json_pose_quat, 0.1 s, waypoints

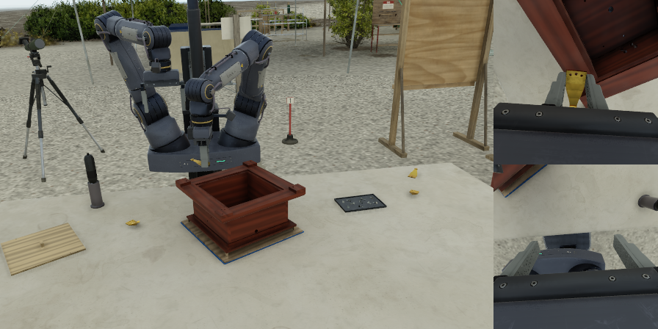R 356 -125 340, 0 0 -100, 0 -100 0, 110. L 514 -9 198, -1 0 -100, 99 -14 -1, 28. Base. Camera 1717 -31 659, -92 12 -37, 14 99 -3
{"right": {"position": [0.356, -0.125, 0.340], "rotation": [0.001, -1.000, 0.001, -0.001], "gripper": 0.110}, "left": {"position": [0.514, -0.009, 0.198], "rotation": [0.003, -0.756, -0.655, 0.005], "gripper": 0.028}, "base": [0.000, 0.000, 0.000]}

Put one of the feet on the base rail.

{"right": {"position": [0.356, -0.124, 0.340]}, "left": {"position": [0.523, -0.037, 0.197], "rotation": [0.002, -0.781, -0.625, 0.004], "gripper": 0.000}}
